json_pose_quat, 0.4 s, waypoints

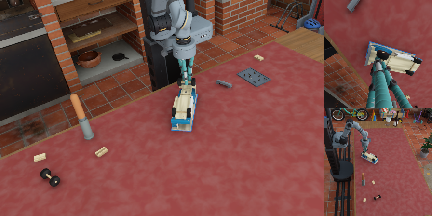R 418 -174 116, 0 -1 -100, 94 33 0, 14. Base. Camera 1423 -749 906, -72 31 -63, 48 87 -13
{"arm": {"position": [0.418, -0.174, 0.116], "rotation": [0.003, 0.578, 0.816, -0.003], "gripper": 0.014}, "base": [0.000, 0.000, 0.000]}

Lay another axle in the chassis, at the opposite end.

{"arm": {"position": [0.417, -0.173, 0.102], "rotation": [0.000, 0.575, 0.818, 0.002], "gripper": 0.010}}
